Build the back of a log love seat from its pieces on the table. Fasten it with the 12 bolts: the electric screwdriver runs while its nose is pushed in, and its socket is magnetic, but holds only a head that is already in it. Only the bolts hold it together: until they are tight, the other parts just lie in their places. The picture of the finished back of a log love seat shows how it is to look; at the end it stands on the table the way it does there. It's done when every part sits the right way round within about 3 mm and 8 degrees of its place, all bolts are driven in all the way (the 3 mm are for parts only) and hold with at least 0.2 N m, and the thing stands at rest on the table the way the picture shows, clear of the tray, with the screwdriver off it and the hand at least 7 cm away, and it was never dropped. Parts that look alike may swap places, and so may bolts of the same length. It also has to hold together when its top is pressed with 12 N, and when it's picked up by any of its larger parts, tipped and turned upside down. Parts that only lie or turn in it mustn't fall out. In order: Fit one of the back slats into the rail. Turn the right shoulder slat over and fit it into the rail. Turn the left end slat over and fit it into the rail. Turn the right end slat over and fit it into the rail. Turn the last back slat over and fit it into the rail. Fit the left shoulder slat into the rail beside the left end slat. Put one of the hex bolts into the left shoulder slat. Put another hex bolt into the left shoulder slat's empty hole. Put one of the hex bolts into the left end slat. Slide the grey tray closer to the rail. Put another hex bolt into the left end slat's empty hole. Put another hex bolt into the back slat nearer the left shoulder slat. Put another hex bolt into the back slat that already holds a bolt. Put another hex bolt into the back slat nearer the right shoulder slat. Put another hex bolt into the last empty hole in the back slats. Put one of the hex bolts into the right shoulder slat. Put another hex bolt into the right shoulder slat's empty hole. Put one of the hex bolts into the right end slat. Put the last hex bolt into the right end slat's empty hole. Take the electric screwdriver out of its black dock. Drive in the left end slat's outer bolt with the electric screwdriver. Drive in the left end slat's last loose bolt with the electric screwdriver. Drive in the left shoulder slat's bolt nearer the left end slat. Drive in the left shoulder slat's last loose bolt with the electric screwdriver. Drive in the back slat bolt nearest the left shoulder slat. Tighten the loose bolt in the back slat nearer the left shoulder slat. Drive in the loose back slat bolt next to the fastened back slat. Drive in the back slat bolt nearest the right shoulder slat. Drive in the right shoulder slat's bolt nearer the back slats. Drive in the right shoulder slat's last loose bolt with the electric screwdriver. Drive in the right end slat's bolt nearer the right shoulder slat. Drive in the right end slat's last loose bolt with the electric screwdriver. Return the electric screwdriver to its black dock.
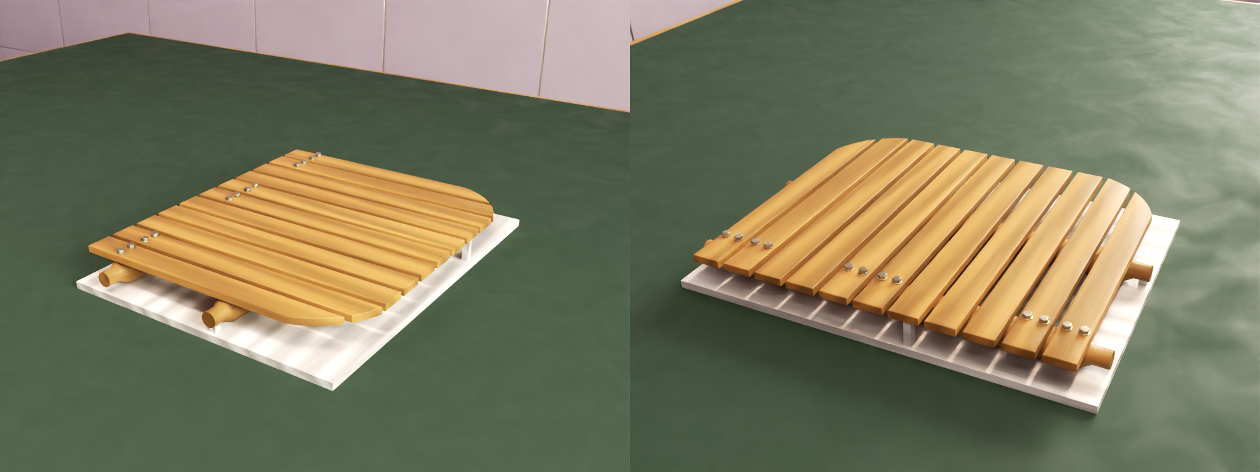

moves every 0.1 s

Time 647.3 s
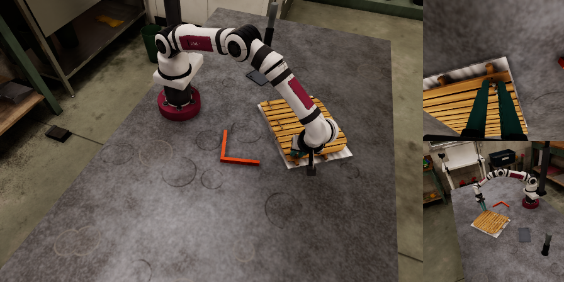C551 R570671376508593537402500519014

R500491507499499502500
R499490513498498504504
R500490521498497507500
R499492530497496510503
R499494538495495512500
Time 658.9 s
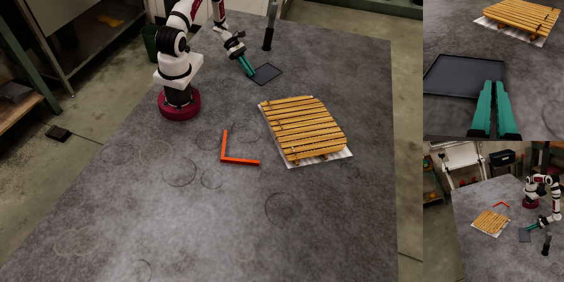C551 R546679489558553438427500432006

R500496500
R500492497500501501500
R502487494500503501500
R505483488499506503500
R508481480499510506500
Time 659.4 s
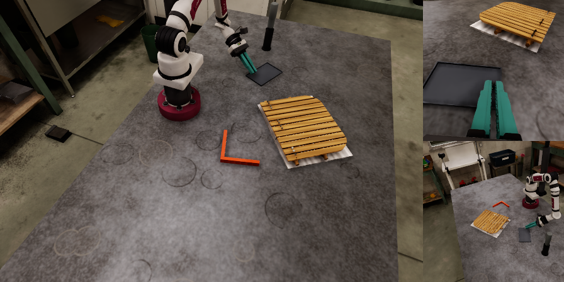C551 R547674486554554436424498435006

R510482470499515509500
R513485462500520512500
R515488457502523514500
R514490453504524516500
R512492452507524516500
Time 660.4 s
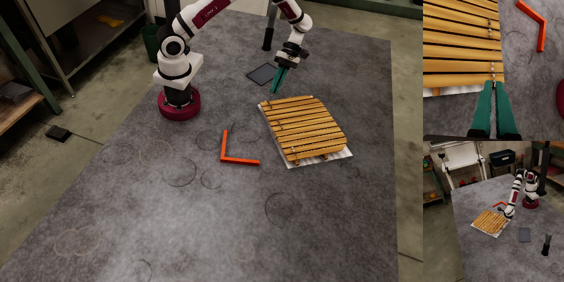C551 R560664441465582454409459497006

R513501455522517502500
R513500454522515499500
R513500454521514496500
R513500453520512493500
R513500452518511490500
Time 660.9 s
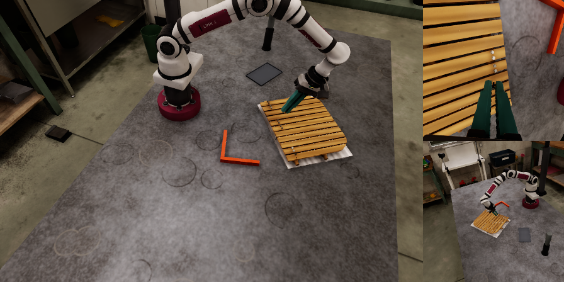C551 R567664416461592502408461506006

R512500451516510488500
R510499451514508486500
R507498451512508485500
R504498451509507485500
R501501453507506485500
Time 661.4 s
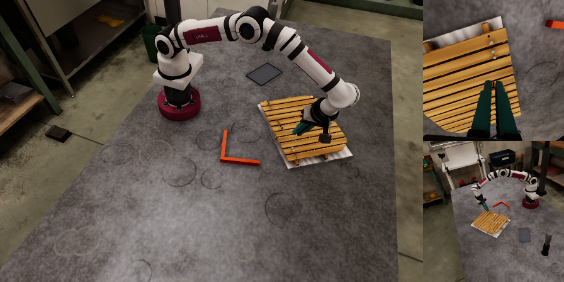C551 R571663389488594531402483513006

R500504460505505487500
R500508468503504489500
R500510478502503493500
R499512487501502496500
R500511494
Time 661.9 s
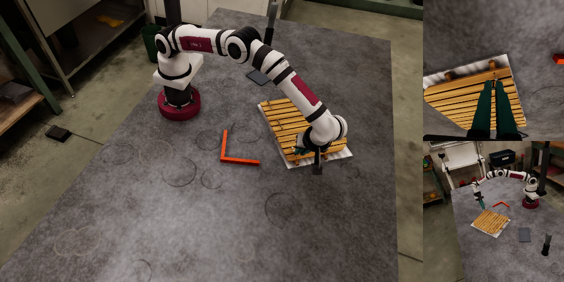C551 R571667373507592538402499519006

R499509498499500499500
R500505500
hold
R500501501
hold
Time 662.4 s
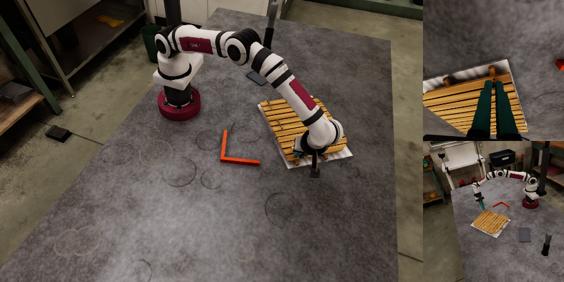C551 R571669373508593537402500519006

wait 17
R500501500
R500502500
R500503500
R500503500
hold
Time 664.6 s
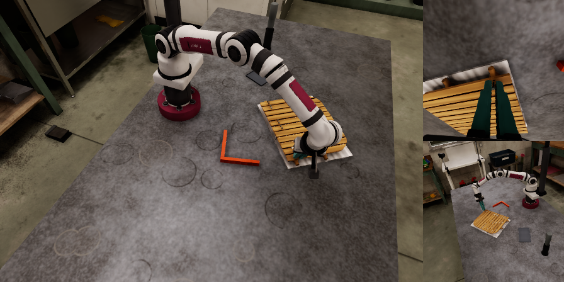C551 R571671373508593537402500519006

R500501500
R500501500
R500502499
R500502499
R499502500
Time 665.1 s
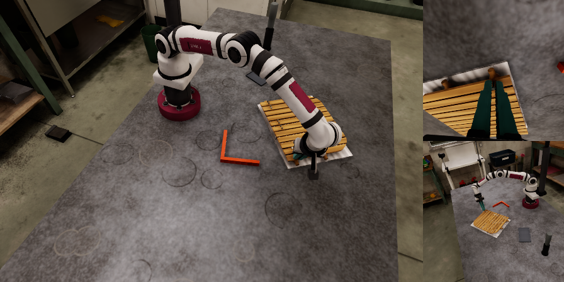C551 R571671373507593537402500519006

hold
R500500500
hold
hold
hold
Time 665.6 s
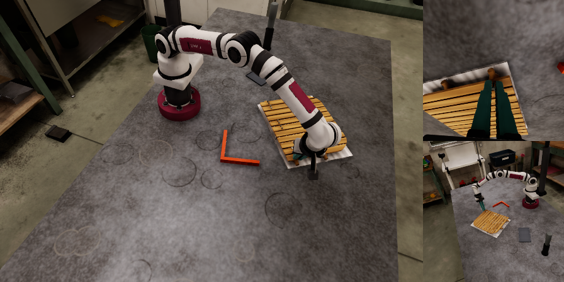C551 R570672373508593537402500519006

hold
hold
hold
R500501500
hold
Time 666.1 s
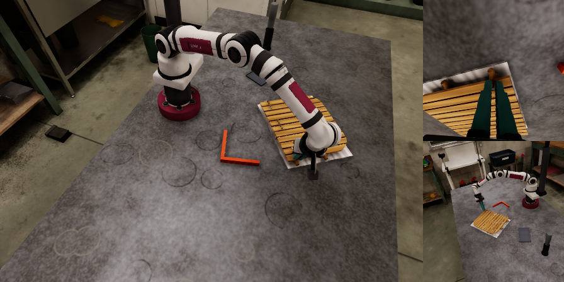C551 R570672373508593537402500519006

R501502500
hold
hold
hold
hold
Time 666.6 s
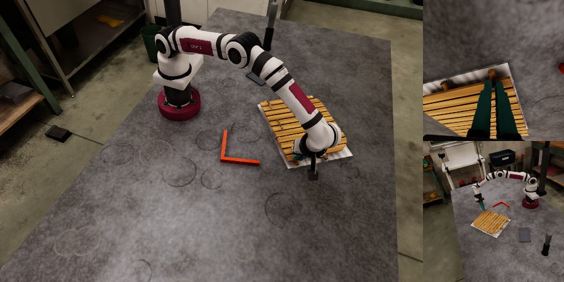C551 R571672373507593537402500519006

hold
hold
hold
hold
hold
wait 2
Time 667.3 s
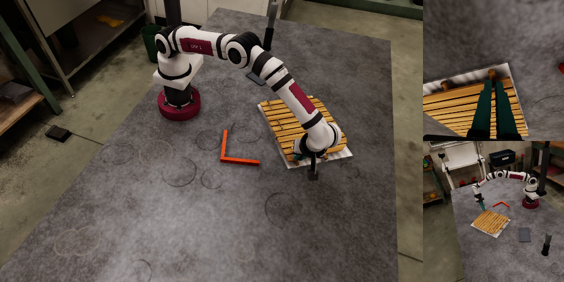C551 R571672373507593537402500519006

hold
hold
hold
hold
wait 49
R500500500500500500515
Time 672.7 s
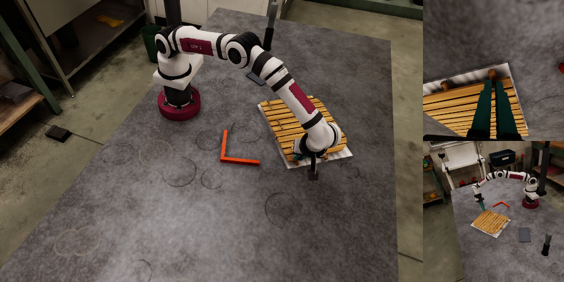C551 R571672373507593537402500519006

R500500500500500500508
hold
hold
R500499500
R500497500
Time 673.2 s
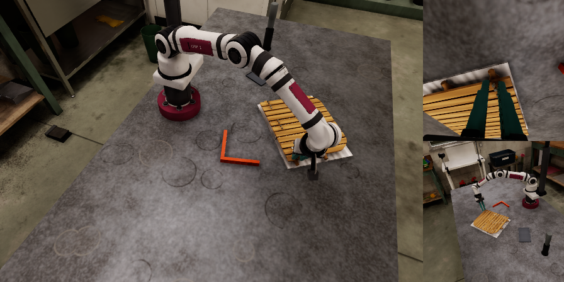C551 R571672373507593537402500519014

R500494500
R502491503
R506488507499500501505
R511485514
R516484522498500501510
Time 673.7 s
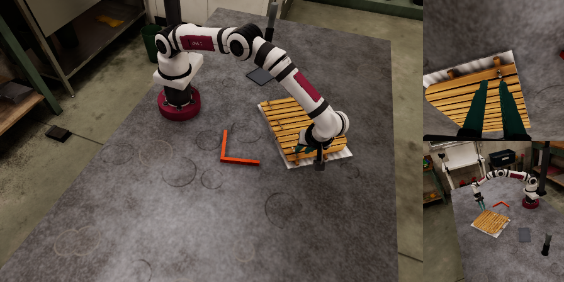C551 R574666377506593536402499519024

R521485530498500502500
R525487536497500502506
R526487539497500501500
R525487542497500501505
R523488544497500501500
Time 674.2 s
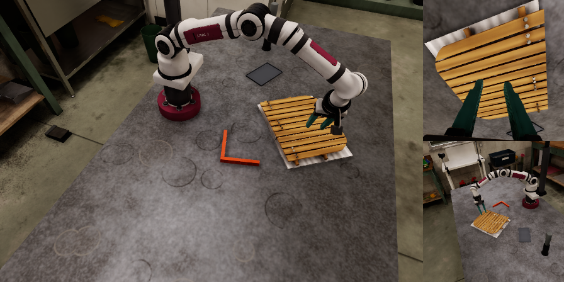C551 R587658398503596529402497519035

R521489545498501500506
R520487546498501500500
R518486548498500500505
R516486549498500499500
R514486549498501499506
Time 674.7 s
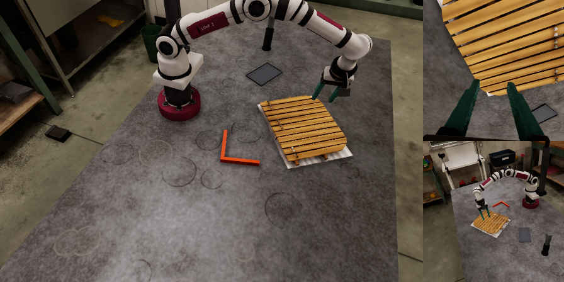C551 R597651424504597524402499520052

R511487550499501499500
R508488550499500499505
R506487550499500499500
R504486550499501499505
R501487549500501498500
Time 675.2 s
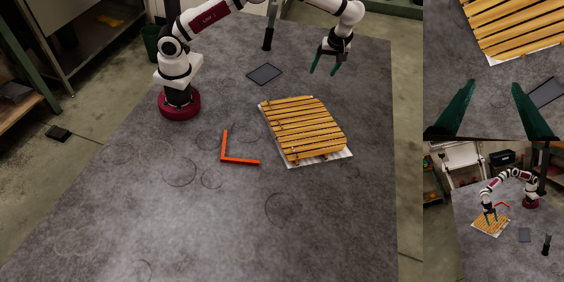C551 R601645448505598521402500522062

R499487549500500498505
R497487549500500498500
R496486550
R493486550501501498500
R490486550501501498503
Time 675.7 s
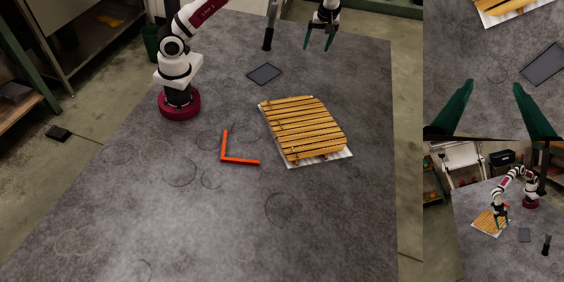C551 R598637478510597520403505523070

R487487550502501498500
R486486549
R484486548502500499500
R482486547502500498500
R480486546503500498500
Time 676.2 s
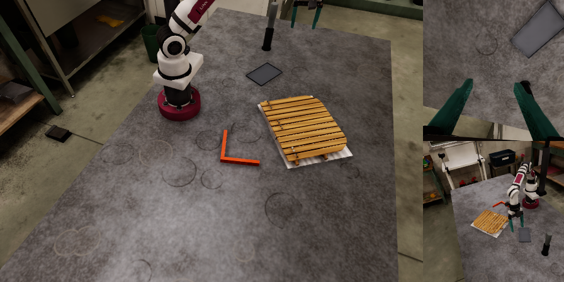C551 R590629505513597522403508524070

R478485545503500499500
R477486544503501499500
R475488544503501499500
R473489543503500499500
R473489540503500500500
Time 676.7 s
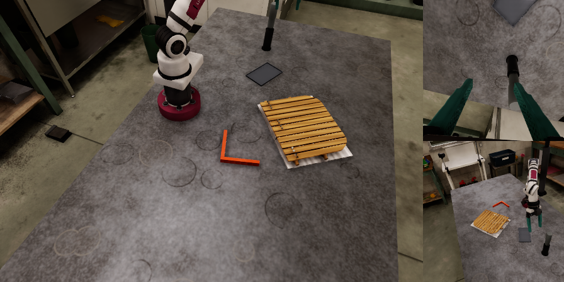C551 R578623527516595526404509526070

R476492536503500501500
R479497532
R486502524500500502500
R492504517499500503500
R497506511
